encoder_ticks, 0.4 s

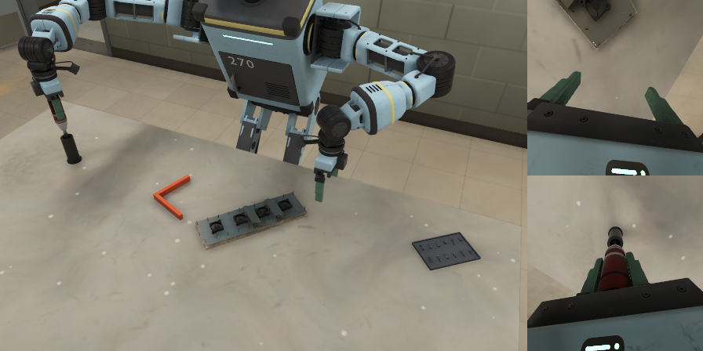R joints 142 63 -122 82 -78 83 -135, 528 -489 189, 0 -1 -100, 49 87 -1, 37. L joints 123 73 -109 120 -95 78 -45, 414 362 98, -1 1 -100, -100 5 1, 110. Torso joints 402. Base. Camera 1355 593 921, -70 -32 -64, -41 91 0
3665,2769,662,2985,1161,2988,507,37,3443,2875,810,3410,965,2931,1533,110,402,0,0,2048

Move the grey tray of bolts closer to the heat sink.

3748,2772,712,3009,1175,3109,537,27,3406,2927,824,3292,969,2902,1684,110,402,0,0,2048
